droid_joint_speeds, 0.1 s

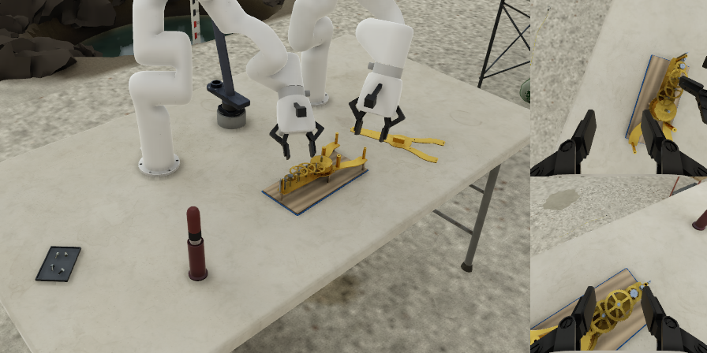R joints -40 -29 89 143 -36 34 113, 426 -91 144, 65 -38 -66, -52 -85 -2, 61. L joints -8 11 35 114 17 40 -55, 559 40 221, 15 -40 -90, -94 -35 0, 61. Camera 1324 -1012 1020, -60 53 -60, 65 76 2

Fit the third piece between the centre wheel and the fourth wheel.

[-0.23, 0.18, 0.17, -0.17, 0.21, 0.28, -0.11, 0.34, 0.03, -0.14, -0.07, 0.21, -0.10, -0.12, 0.28, 0.28]
